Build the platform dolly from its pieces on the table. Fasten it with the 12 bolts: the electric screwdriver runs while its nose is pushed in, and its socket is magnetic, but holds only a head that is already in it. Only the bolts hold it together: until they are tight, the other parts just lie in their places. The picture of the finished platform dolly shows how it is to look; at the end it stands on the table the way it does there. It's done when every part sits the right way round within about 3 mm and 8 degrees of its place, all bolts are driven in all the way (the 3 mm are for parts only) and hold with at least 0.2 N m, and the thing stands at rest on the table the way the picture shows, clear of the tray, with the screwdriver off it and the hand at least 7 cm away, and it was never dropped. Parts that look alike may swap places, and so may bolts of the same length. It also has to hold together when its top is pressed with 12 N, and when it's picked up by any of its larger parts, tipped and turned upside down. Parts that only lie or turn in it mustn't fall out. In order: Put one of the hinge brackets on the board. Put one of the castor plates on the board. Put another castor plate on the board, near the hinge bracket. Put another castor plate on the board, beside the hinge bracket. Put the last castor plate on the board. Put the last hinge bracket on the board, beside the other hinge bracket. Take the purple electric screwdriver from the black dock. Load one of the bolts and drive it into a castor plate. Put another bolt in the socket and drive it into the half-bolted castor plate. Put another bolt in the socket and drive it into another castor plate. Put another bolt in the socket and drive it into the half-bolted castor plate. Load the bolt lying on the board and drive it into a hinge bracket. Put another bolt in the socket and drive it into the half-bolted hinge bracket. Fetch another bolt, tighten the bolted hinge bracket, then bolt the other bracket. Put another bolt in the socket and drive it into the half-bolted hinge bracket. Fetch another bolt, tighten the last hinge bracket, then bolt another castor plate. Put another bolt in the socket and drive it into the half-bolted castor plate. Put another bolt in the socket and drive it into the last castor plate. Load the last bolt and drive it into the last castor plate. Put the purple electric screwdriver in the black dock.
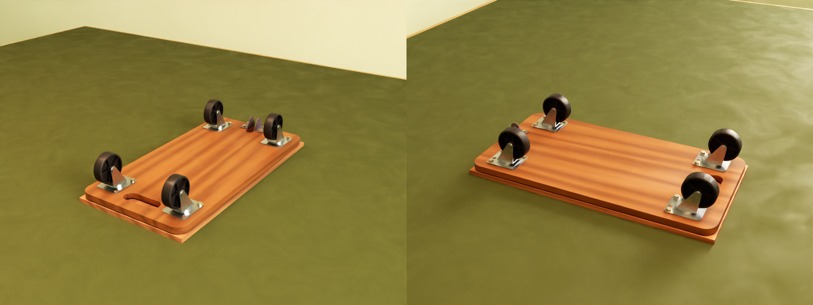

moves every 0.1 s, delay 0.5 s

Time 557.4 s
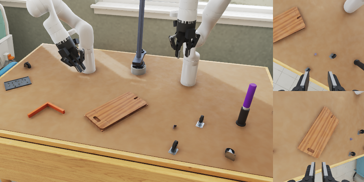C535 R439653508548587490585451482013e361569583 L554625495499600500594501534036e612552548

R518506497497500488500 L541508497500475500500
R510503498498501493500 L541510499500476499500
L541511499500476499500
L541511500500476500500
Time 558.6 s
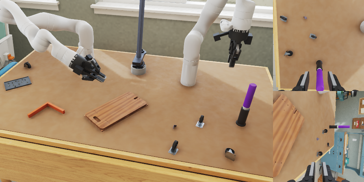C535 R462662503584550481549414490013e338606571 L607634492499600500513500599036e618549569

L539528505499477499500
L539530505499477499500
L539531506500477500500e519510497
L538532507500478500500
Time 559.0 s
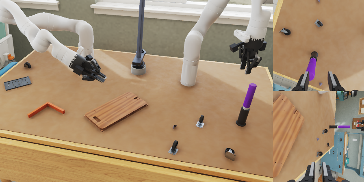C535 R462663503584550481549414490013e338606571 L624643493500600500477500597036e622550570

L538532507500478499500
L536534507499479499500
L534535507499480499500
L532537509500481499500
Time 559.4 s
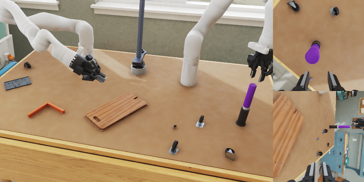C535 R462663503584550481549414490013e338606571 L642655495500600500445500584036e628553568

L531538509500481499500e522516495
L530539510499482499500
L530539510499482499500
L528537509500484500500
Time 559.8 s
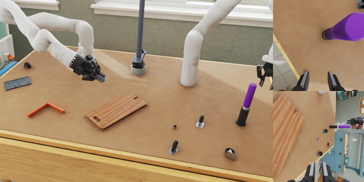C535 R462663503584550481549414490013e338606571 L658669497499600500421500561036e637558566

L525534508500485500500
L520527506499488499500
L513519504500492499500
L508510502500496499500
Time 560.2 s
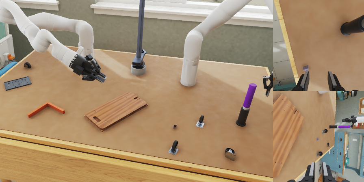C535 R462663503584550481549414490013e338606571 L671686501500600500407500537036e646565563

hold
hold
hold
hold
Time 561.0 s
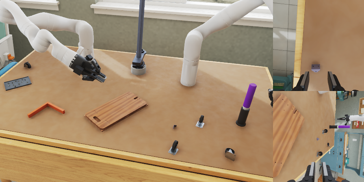C535 R462663503584550481549414490013e338606571 L684703505500600500401500512036e655574559

L501502500
L501506500500499500500
L502512500
L503517500500499500500
L504520500
L503520500500499500500
L502516499
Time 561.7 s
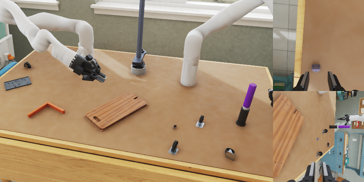C535 R462663503584550481549414490013e338606571 L684703505500600500401500512036e655574559

L501509499
L500505500
hold
hold
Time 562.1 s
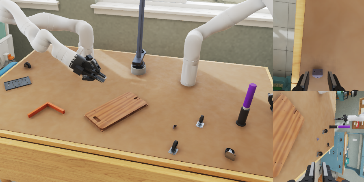C535 R462663503584550481549414490013e338606571 L686711506500600500401500510036e658578557

hold
L500499500500500500473
hold
hold
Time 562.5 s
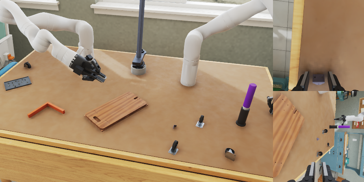C535 R462663503584550481549414490013e338606571 L686714505500600500400500510036e660580555

hold
hold
hold
hold
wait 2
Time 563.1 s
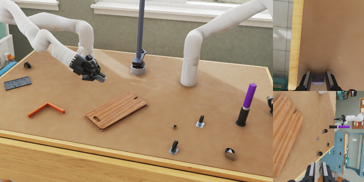C535 R462663503584550481549414490013e338606571 L686714505500600500400500510022e660580556

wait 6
L500497500
L500493500
L497486502
L493480505500499501500
L484477510500497503500e490485515
L476477515501495504500
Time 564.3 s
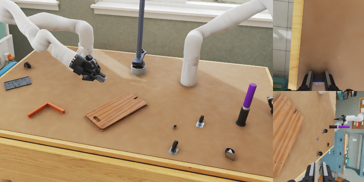C535 R462663503584550481549414490013e338606571 L686714505500600500400500510022e660580556

L468481521502493505500
L462483524502492507500
L459485528502491507500
L459484528502492507500
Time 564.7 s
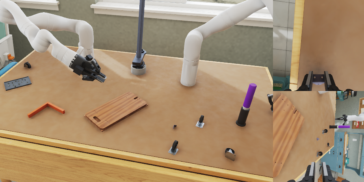C535 R462663503584550481549414490013e338606571 L684709506500600500400500509022e657577558

L457484526503492508500e482484518
L456485522504491508500
L453486519504491508500
L452487517504491508500
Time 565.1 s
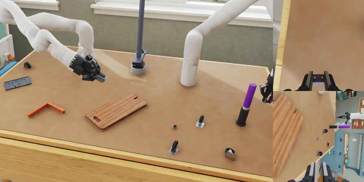C535 R462663503584550481549414490013e338606571 L672700514493600501400493499022e650568565

L451488516504490508500
L451488515504490508500e482489508
L451488514505491508500
L451488512505491508500
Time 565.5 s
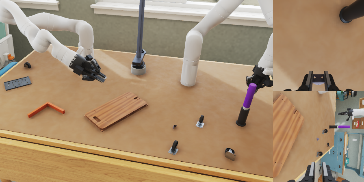C535 R462663503584550481549414490013e338606571 L654694525483598503402483486022e641560572

L450488510505491508500
L450489508506490508500
L449490506506490508500e488495500
L449490505506491508500
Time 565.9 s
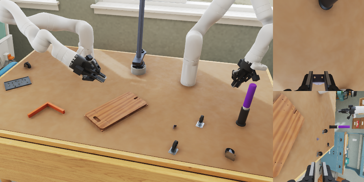C535 R462663503584550481549414490013e338606571 L633688532472596506408475471022e632554575

L449490504506491508500
L449491503507491508500
L449492501507491509500
L449492498507491508500
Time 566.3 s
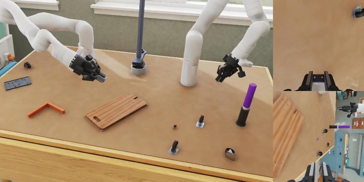C535 R462663503584550481549414490013e338606571 L612683537461592509416468457022e623550576

L449493495508491508500e504503488
L449494493508491508500
L448494491508491508500
L448494490508492508500
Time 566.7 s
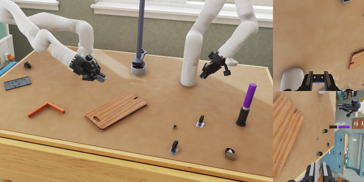C535 R462663503584550481549414490013e338606571 L590680539450586511426465443022e618548574

L448494489508492508500
L449495487508492508500e513513467
L451496485509492507500
L452497483509492507500
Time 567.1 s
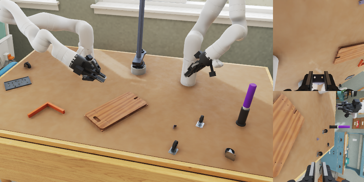C535 R462663503584550481549414490013e338606571 L569677537439578514438465430022e618549569

L451498480509493507500
L451498479509493507500
L452499478509493507500e503528450
L453500477508494507500
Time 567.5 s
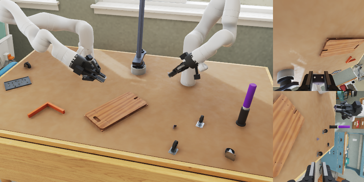C535 R462663503584550481549414490013e338606571 L547675533430570516450469419022e621553556

R502501499 L455501473509494506500
R505503499 L457502470509494505500e492532455
R510506498 L458503467509495506500
R514509497 L459504467508496506500
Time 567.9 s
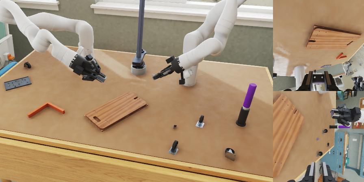C535 R462663503584551481549414490013e338606571 L526674525422560519461478411022e623561537

R517511496500499500500 L461503468508496505500
R518511496 L465503472507496504500
R515508496 L473503477506496504500
R510506498 L482502484504497503500
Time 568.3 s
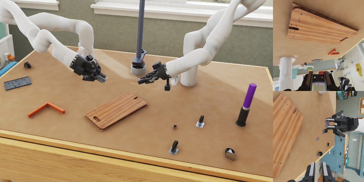C535 R463663503584550481549414490013e338606570 L507674515416551519471487405022e620573517

R505503499 L490501491
R503501500
L499501499
hold
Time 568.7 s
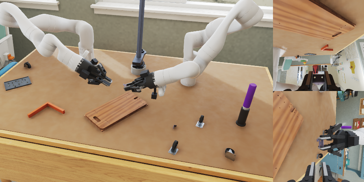C535 R470667502584550482549414490013e342608563 L491676503412542521476497403022e612585502

hold
hold
hold
hold
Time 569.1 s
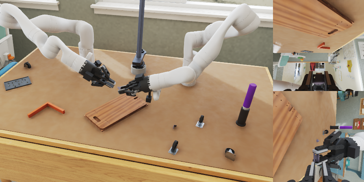C535 R473669501584550482549414490013e344608560 L486676498410539520478500402022e610589498

hold
R501500500
R504502499
R508505499500500499500
R511507498
R511506499
R508504498
R504503499500501500500
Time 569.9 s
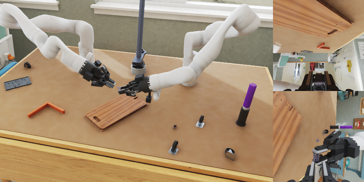C535 R473669501584550482549414490013e344608560 L486676498410539520478500402022e610590498

hold
hold
hold
R500499500500500500487
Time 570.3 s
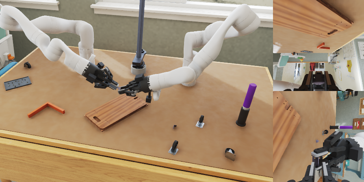C535 R477671500585549482548413490013e346609556 L486676498410539520478500402022e610590498

hold
hold
hold
R500500500
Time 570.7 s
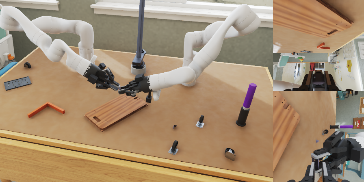C535 R478672500585549481548413489013e347609556 L486676498410539520478500402022e610590498

hold
hold
hold
hold
hold
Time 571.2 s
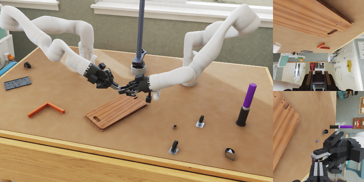C535 R478672500585549481548413489000e347609556 L486676498410539520478500402022e610590498

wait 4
L500500500500500500514
hold
hold
hold
L501499500
L506497499
L513495496
L523493493499501499500
L531492489497502499522
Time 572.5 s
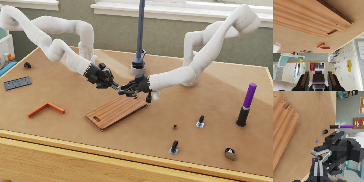C535 R478672500585549481548413490000e347609556 L486676498410539520478500402036e610590498

R502502503502500502500 L537494485492503497500
R504504506504501504500 L540499482487506495500
R508507512506503508500 L539504480483508494500
R510511517509505512500 L539509478481510493500
